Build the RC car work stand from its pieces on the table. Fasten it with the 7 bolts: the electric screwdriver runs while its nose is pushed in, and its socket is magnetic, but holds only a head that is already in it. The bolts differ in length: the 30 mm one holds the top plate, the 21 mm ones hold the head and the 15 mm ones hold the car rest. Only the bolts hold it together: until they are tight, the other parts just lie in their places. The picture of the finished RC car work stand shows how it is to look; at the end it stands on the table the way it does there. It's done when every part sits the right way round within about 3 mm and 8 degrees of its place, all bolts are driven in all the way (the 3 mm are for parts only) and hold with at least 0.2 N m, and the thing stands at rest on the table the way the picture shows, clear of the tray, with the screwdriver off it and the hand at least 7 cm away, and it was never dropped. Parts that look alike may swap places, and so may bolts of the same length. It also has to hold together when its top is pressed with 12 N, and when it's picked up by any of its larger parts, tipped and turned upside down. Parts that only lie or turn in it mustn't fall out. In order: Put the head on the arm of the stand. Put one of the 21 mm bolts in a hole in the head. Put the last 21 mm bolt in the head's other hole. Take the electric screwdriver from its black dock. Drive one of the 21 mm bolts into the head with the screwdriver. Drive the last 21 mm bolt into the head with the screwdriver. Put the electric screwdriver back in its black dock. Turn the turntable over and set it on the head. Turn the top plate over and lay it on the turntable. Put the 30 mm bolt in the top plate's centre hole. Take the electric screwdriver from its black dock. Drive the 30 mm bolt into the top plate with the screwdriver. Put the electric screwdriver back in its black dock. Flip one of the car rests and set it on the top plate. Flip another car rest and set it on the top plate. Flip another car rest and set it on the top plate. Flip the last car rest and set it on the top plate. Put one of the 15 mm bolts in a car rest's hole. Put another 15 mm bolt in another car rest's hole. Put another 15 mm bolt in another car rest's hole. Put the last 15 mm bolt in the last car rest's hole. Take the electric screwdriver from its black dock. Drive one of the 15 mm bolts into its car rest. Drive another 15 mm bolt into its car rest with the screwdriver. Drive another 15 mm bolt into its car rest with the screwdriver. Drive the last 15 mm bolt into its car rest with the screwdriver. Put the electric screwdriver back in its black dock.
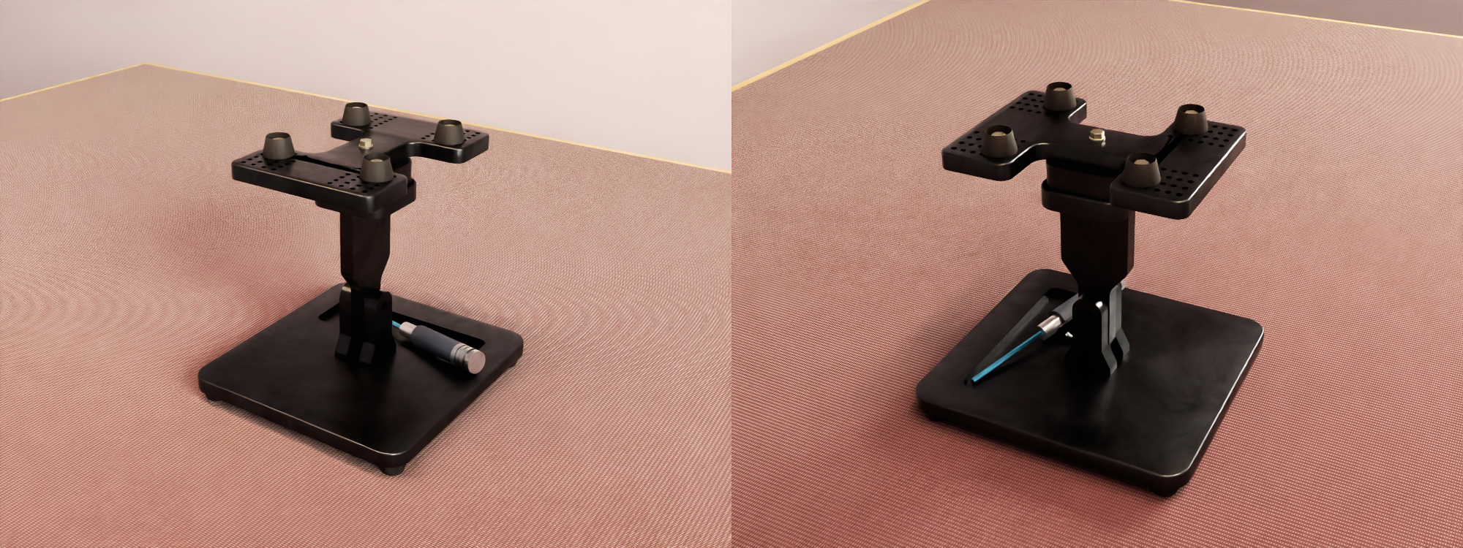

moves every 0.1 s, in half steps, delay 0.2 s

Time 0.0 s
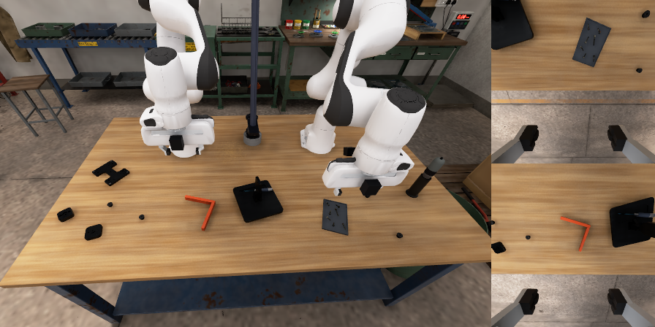C544 R456616379500600500600501506080e436531493 L581624347500600500600500505080e602534459

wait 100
R496502499500502500500
R486508496500506500500
R472516492500510500500
R454526488500516500500
R437536483500524500500
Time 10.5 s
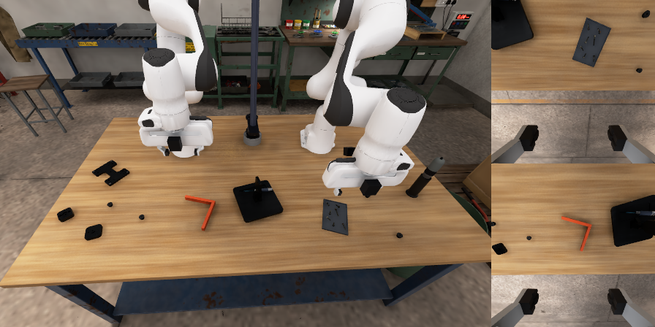C544 R454617379499600499600501503080e436531493 L581624347500600500600500505080e602534459

R423546479500530500500
R417550479500532500496
R415552478500532500500
R415552478498532501500
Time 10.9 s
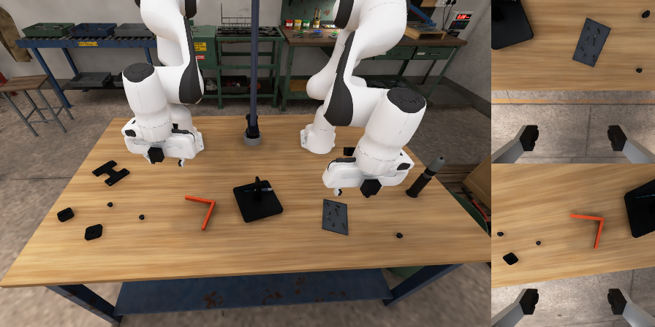C544 R440625375500600500599500485080e435530487 L581624348500600500600500505080e602534459

R415554480498532501500
R415554478498532501500
R415554478501532502500
R415552478501532502497
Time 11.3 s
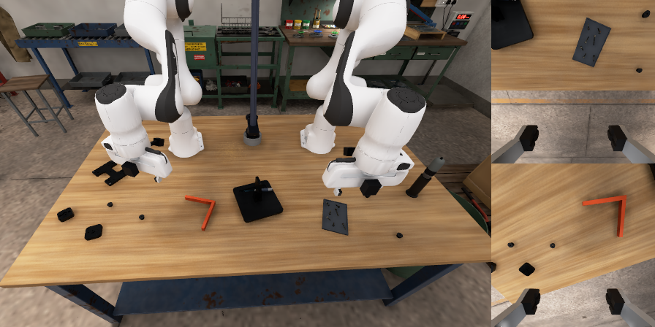C544 R425635371500600500594500465076e432529477 L581624348500600500600500505080e602534459

R416552476498532501507
R416552476498532501500
R416554476498534501500
R418554475498532501500
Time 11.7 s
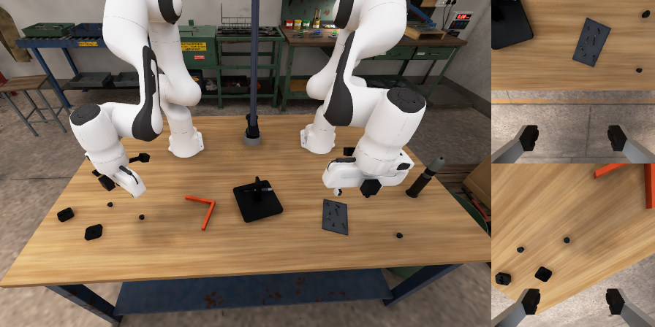C544 R405647366500600500581500442073e426530463 L581624348500600500600500505080e602534459

R418556477498532501500
R418558477499532503497
R420560476499532503507
R423562477500532500500
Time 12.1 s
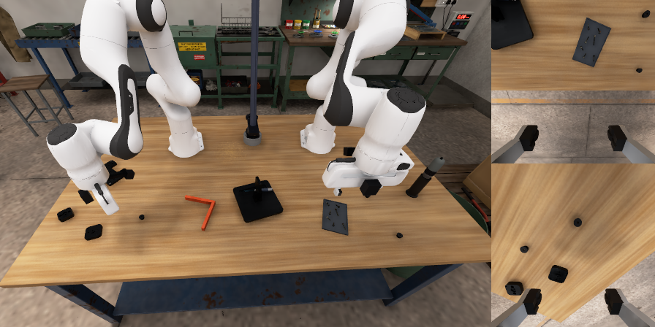C544 R387659361500600500565500424073e416534450 L581624348500600500600500505080e602534459

R423564479500532500500
R432564481498530501500
R444560483498526501500
R460548488498518501500
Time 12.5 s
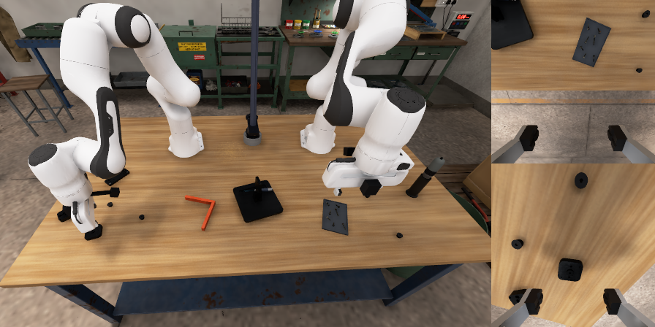C544 R371672357500600501545501411070e407542438 L581624348500600500600500505080e602534459

R474534492499512503500
R487518494
hold
hold
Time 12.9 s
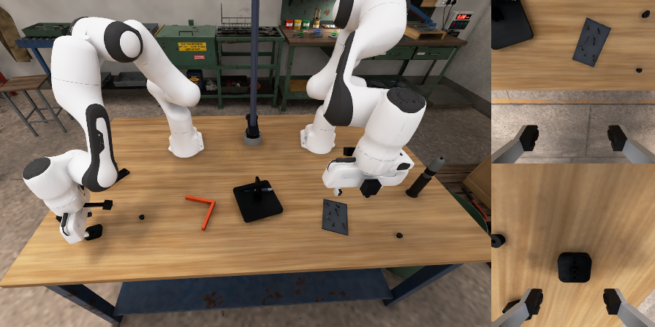C544 R364681355500600500534500406070e401549430 L581624347500600500600500505080e602534459

R500500500
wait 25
R500502500
R502508499
R502518499e487510494
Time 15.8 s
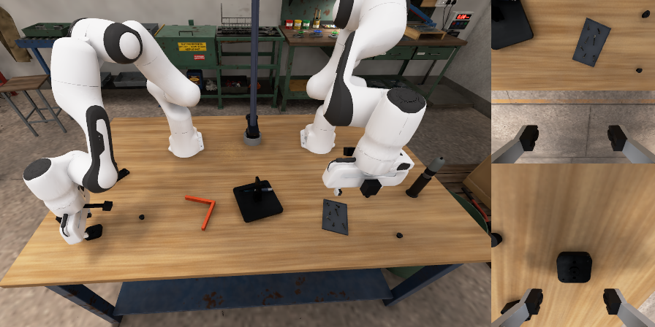C544 R363682355499600500534500406070e401550429 L581624348500600500600500505080e602534459

R502532499
R500542500
R503542497 L500500500
R501536497
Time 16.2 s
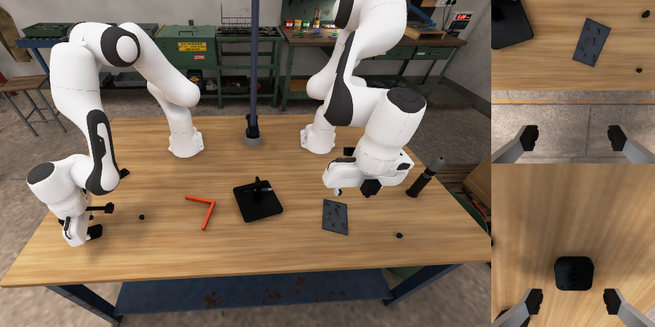C544 R364685355499600500534500406070e399552428 L581624348500600500600500505080e602534459

R500522500
R501512502
hold
R500502500
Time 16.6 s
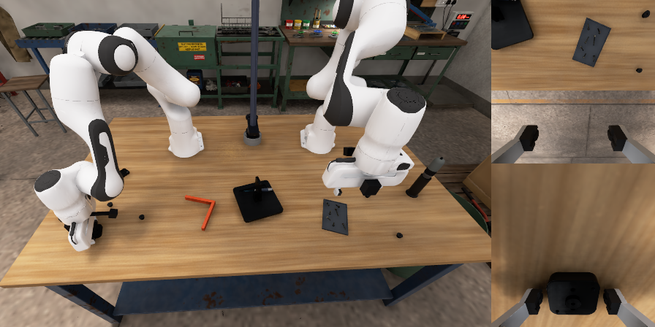C544 R364693354499600500534500406070e397557424 L581624348500600500600500505080e602534459

R500500500500502500495
hold
R500500500
R498500501500500500495
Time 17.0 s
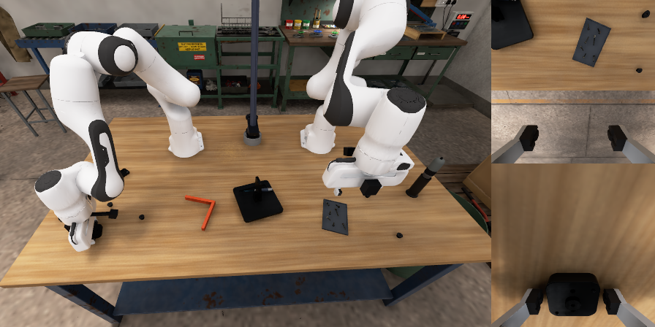C544 R364693354499600500533500406065e397557423 L581624348500600500600500505080e602534459

hold
R500500500500500500495
hold
R500500500500500500495
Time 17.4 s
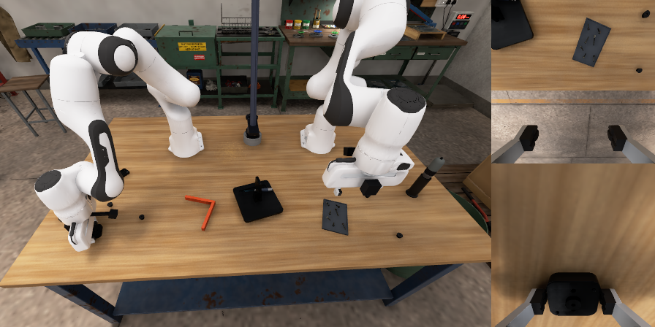C544 R364693354499600500533500406055e397557423 L581624348500600500600500505080e602534459

hold
hold
hold
R500500500500500500495
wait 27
R503496501500498500500 L503504503500498500495
R507486502500494500500 L506514506500496500500
R518472504500484500500 L517530513500490500482
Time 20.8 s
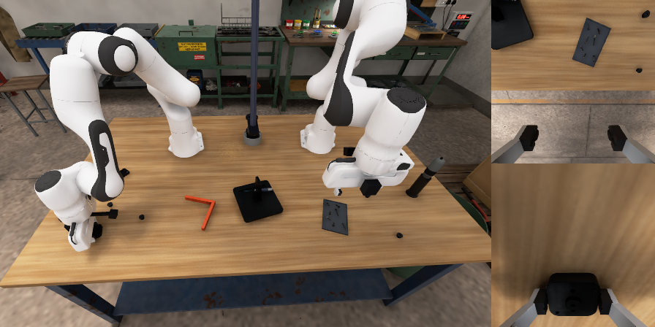C544 R364693354499600500533500406054e397557423 L581624348500600500600500505080e602534459

R534458508500470500500 L527546525500484500500
R550450511500452500500 L536564532500478500483
R566446514500436500500 L540576537500474500500
R578448518501426497500 L545586540500470500480
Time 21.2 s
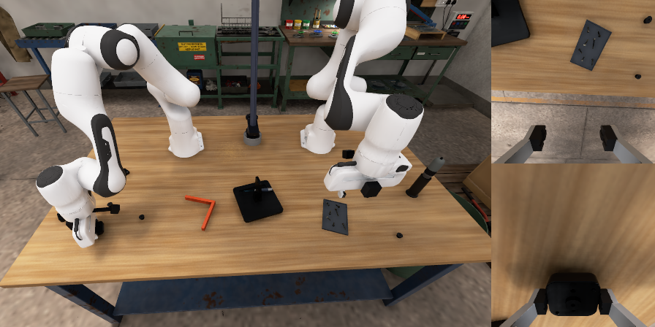C544 R368688355499600500545500411054e399553427 L584630350500600501599500512062e602533460

R587450521502422499500 L544588538500470500500
R588456523502420499500 L539590535500472500486
R592460522502420499500 L537592534500472500500
R589462521501420497500 L533588529499474498500
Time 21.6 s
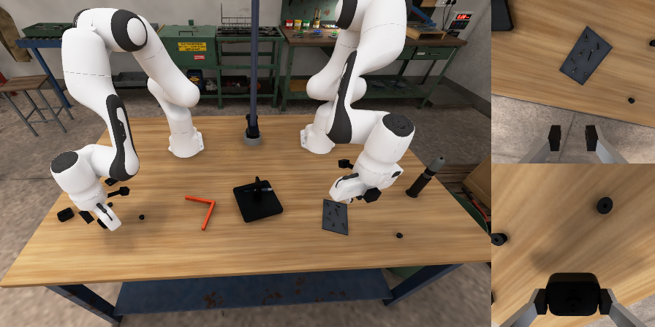C544 R381679358499600499579500439054e405543436 L592645357500600501595500530028e604534458

R591464520501420497500 L526580521499478498500
R592466522502420499500 L515564514500484500500
R594468523500420500500 L510546509500488500500
R594468523500420500500 L506524504498494501503
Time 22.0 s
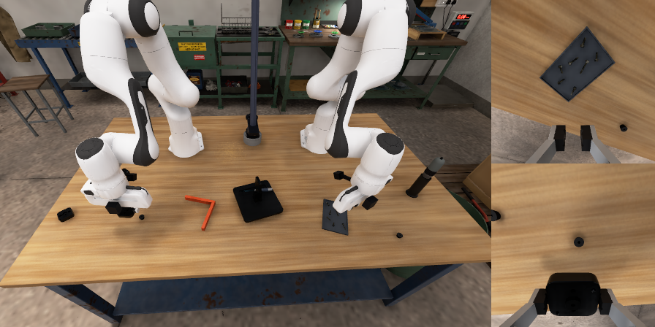C544 R400670363500600499600500494054e413537445 L599663364500600501588499548017e604537451

R596470523502420499500 L501510502
R596470523502420499500
R596470521499420498500 L500500500499500498495
R596472521499420498500
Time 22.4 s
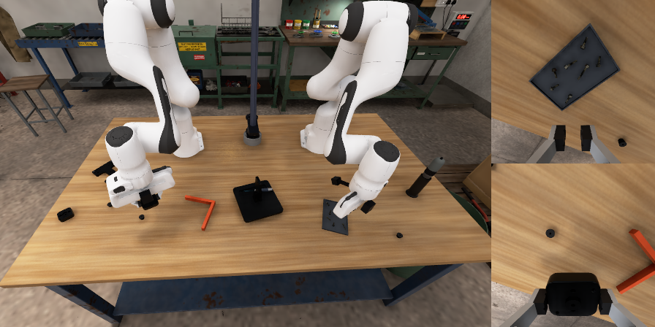C544 R422663368499600500582501557054e423532453 L601672365499600500584500555020e604539447

R597472520500420500500
R596474523500420500500
R594476523500420500500
R594478523502420499500
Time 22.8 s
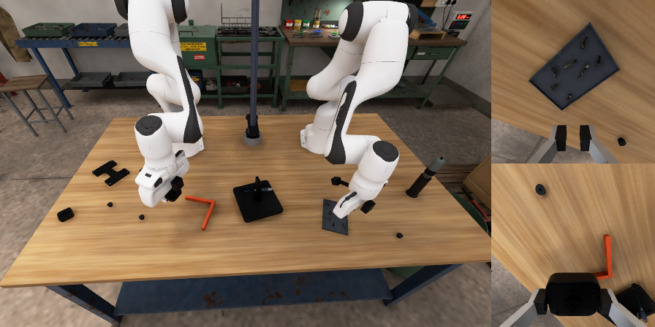C544 R442657373500600499536501593054e432530461 L601672365500600500584500555015e604539447

R596476523502420499500
R596476523502420499500
R596478523499420498500
R596480523499422498500
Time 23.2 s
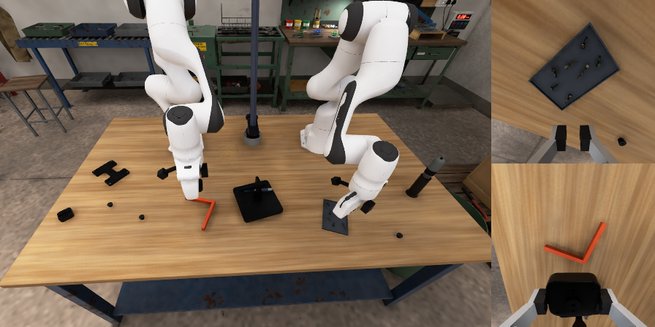C544 R462652378499600500477500597054e437530468 L601672365500600500584500555015e604539447

R596482523499422498500
R597484524500420500500
R597486524502420499500
R597488524502420499500
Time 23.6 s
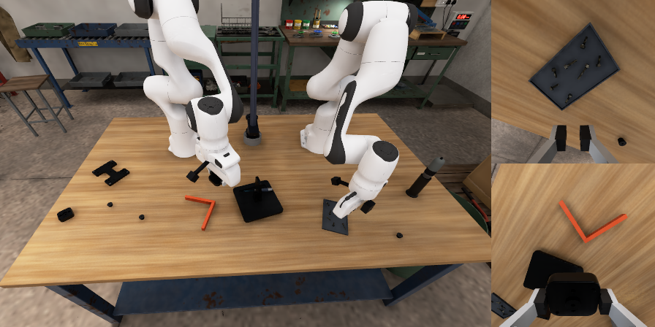C544 R483648383500600499426500568054e439530470 L601672365500600500584500555015e604539447

R596492523499422498500
R592498522499428498500
R578504518499438498500
R559508514501454497500
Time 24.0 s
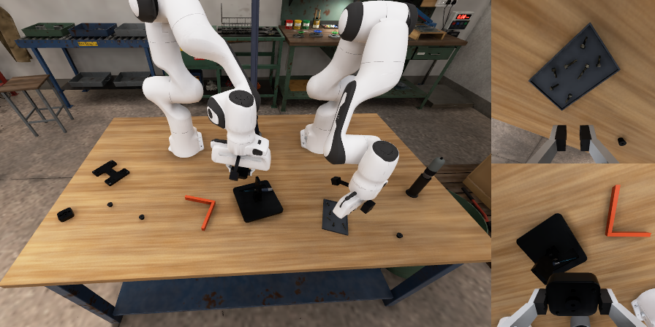C544 R503645388499600499401499515054e440531465 L601672365500600500584500555015e604539447

R539510508501472497500
R520508504500486500500
hold
hold
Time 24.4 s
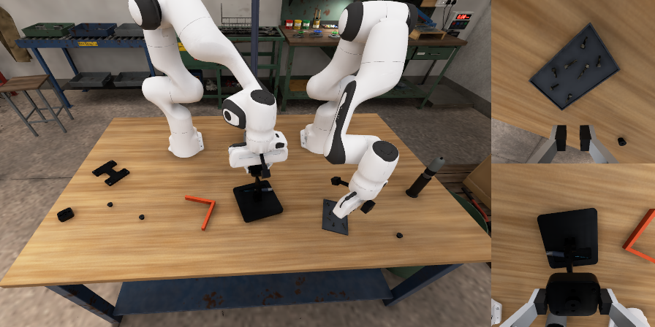C544 R516647391500600500402500479054e441533458 L601672365500600500584500555015e604539447

hold
hold
hold
hold
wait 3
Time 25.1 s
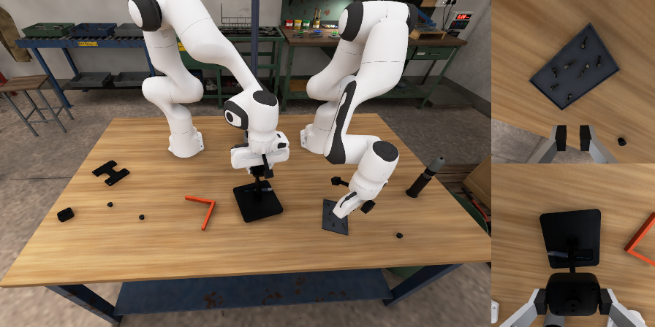C544 R517647391500600499403500477054e442533457 L601672365500600500584500555015e604539447

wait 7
R500502500e495502491
R500510500500496500500
R502520499502492499500
R503534501502488499500
R502540499502488499500
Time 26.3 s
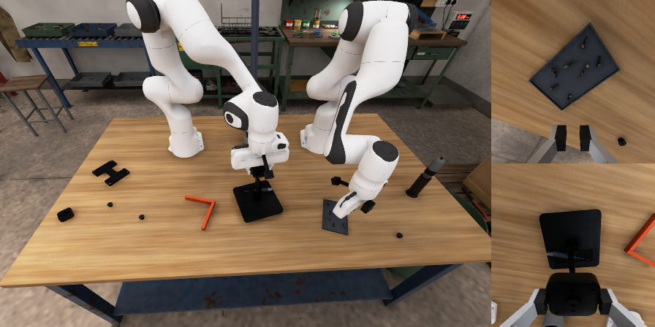C544 R517648391500600499403500475054e441533455 L601672365500600500584500555015e604539447

R501536502
R503524501
R500516500
R499512498
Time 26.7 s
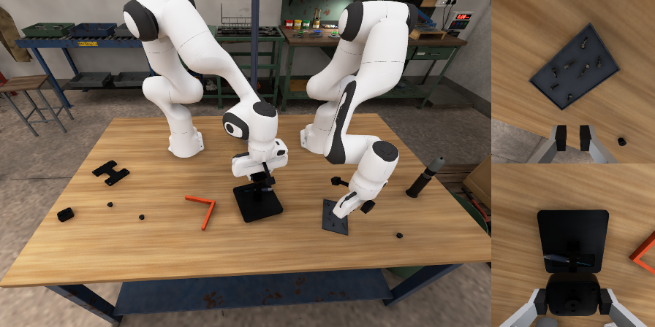C544 R518656391500600501405500469054e440536447 L601672365500600500584500555015e604539447

R500510500
R501510502
hold
R500504500
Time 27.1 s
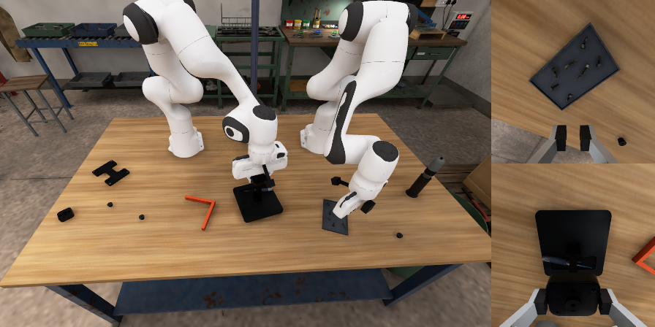C544 R518658391500600501405500469054e441537445 L601672365500600500584500555015e604539447

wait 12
R500502500500500500514
R500502500500500500511
hold
hold
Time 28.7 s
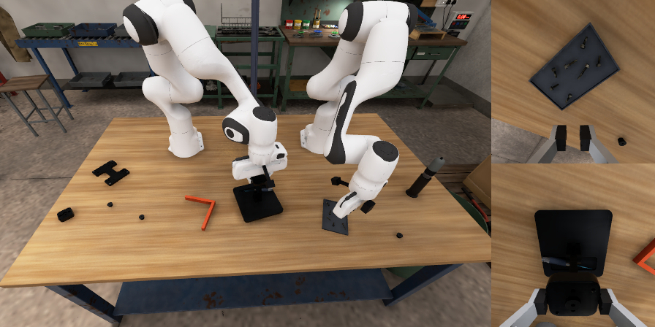C544 R518659391500600500405500469054e441537444 L601672365500600500584500555015e604539447

R500498500
R500492500
R500486500
R500474500
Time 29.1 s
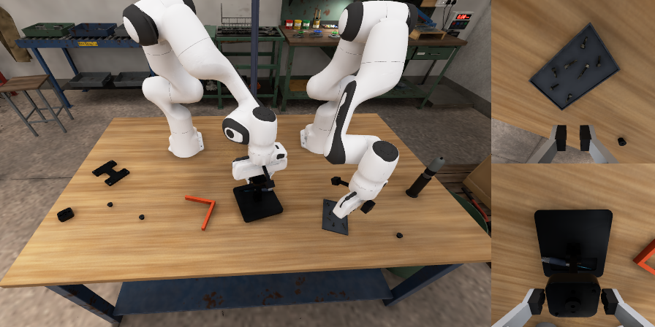C544 R518659391500600501405500469065e441537444 L601672365500600500584500555015e604539447

R500462500
R500454500
R500458500
R502468499
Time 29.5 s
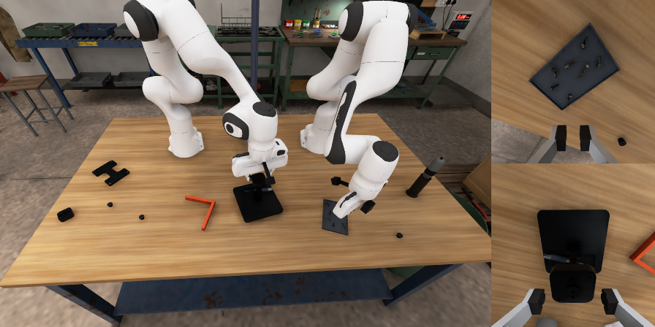C544 R518654391500600500405500469065e440535449 L601672365500600500584500555015e604539447

R499480498
R500490500
hold
hold
